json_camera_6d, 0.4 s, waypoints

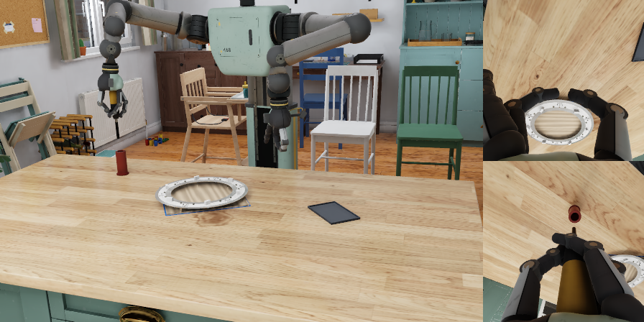R -484 -177 1992, -5 97 22, 96 -2 28, 21, tips 0 -3 143, 23 -7 141, 0 36 147, -23 -5 144. L 132 -35 1816, 5 96 29, 21 27 -94, 12, tips 0 16 129, 23 -102 129, 0 -14 130, -23 -102 129. Base. Camera 622, -4 -96 -28
{"right": {"position": [-0.484, -0.177, 1.992], "rotation": [-0.276, -0.229, 0.934, 0.960, -0.017, 0.279], "gripper": 0.021, "thumb": [0.000, -0.003, 0.143], "index": [0.023, -0.007, 0.141], "middle": [0.000, 0.036, 0.147], "ring": [-0.023, -0.005, 0.144]}, "left": {"position": [0.132, -0.035, 1.816], "rotation": [0.977, -0.105, 0.186, 0.208, 0.271, -0.940], "gripper": 0.012, "thumb": [0.000, 0.016, 0.129], "index": [0.023, -0.102, 0.129], "middle": [0.000, -0.014, 0.130], "ring": [-0.023, -0.102, 0.129]}, "base": [0.000, 0.000, 0.000]}

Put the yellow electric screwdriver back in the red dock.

{"right": {"position": [-0.479, -0.179, 1.988], "rotation": [-0.276, -0.234, 0.932, 0.960, -0.015, 0.281], "gripper": 0.006, "thumb": [0.000, 0.016, 0.132], "index": [0.023, -0.007, 0.141], "middle": [0.000, 0.007, 0.138], "ring": [-0.023, -0.005, 0.144]}, "left": {"position": [0.136, -0.033, 1.814], "rotation": [0.977, -0.100, 0.188, 0.209, 0.275, -0.939], "gripper": 0.012, "thumb": [0.000, 0.016, 0.129], "index": [0.023, -0.102, 0.129], "middle": [0.000, -0.013, 0.130], "ring": [-0.023, -0.102, 0.129]}, "base": [0.000, -0.007, -0.022]}
